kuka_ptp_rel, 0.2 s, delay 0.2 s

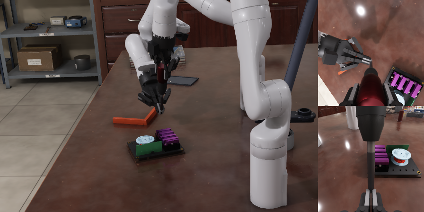R joints -39 66 -47 106 -11 49 125, 395 -155 838, -33 79 -52, 92 38 0, 1. L joints 68 20 24 99 -20 47 -80, 366 -82 1001, 12 -29 -95, -69 66 -29, 37. Camera 175 1571 1524, 12 -92 -36, -99 -10 -7

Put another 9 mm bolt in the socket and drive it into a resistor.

R: GRIP(13.0)
L: PTP_REL {A1 -0.29, A2 0.04, A3 -0.13, A4 -0.03, A5 -0.34, A6 0.01, A7 0.30}
L: GRIP(0.0)
